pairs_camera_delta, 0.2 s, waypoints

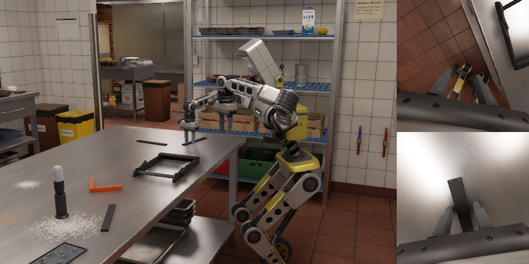R -51 53 2429, 0 97 24, -77 -15 62, 42. L 118 -12 1768, 1 97 24, -47 -21 86, 50. Base. Camera 653, -1 -97 -24

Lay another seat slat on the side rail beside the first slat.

R: position x=+1 y=-1 z=-1 | base forward=+0 left=+0 turn_left=+0.0
